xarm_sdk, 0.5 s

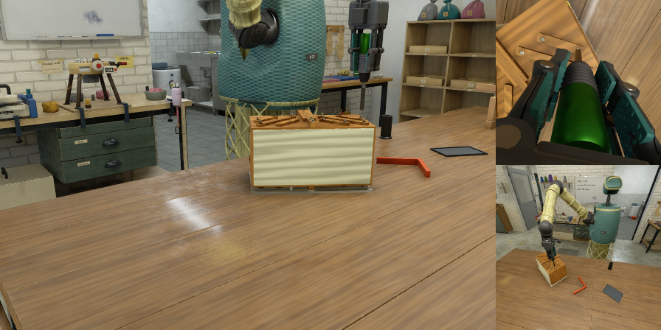R 795 -363 316, -1 1 -100, 98 18 -1, 30. Base. Camera 1552 -1230 387, -79 54 -29, 56 83 -1
arm.set_servo_cartesian([794.8, -363.5, 315.9, -179.6, -0.5, 100.4])
arm.set_gripper_position(226)
base.move(0.0, 0.0, 0.0)

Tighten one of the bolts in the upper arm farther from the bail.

arm.set_servo_cartesian([797.2, -367.5, 315.1, -180.0, -0.2, 99.5])
arm.set_gripper_position(8)
base.move(0.1, 0.0, 0.0)
